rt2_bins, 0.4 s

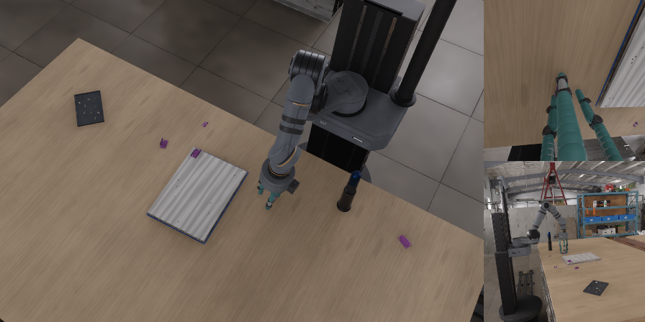R 477 -52 18, -2 -11 -99, 82 -57 4, 50. Base. Camera 1207 264 1475, -46 -27 -84, -52 85 2

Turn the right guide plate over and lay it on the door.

0 129 127 126 146 126 129 125 128 128 128
